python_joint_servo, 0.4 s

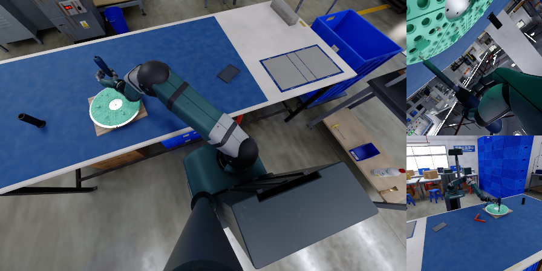R joints -37 60 80 -51 -91, 724 456 164, 100 0 3, 0 100 0, 23, tips 16 29 123, 22 67 125, 5 67 124. Torso joints 559. Base. Camera -6 155 725, 34 -12 -93, -33 -95 0
arm.servo_j([-0.645, 1.042, 1.397, -0.897, -1.593])
arm.gripper.move(0.023)
arm.move_thumb(0.016, 0.029, 0.123)
arm.move_index(0.022, 0.067, 0.125)
arm.move_middle(0.005, 0.067, 0.124)
torso.move(0.559)
base.move(0.000, 0.000, 0.000)

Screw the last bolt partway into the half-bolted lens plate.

arm.servo_j([-0.645, 1.038, 1.399, -0.897, -1.594])
arm.gripper.move(0.009)
arm.move_thumb(0.018, 0.052, 0.115)
arm.move_index(0.020, 0.050, 0.119)
arm.move_middle(0.005, 0.059, 0.121)
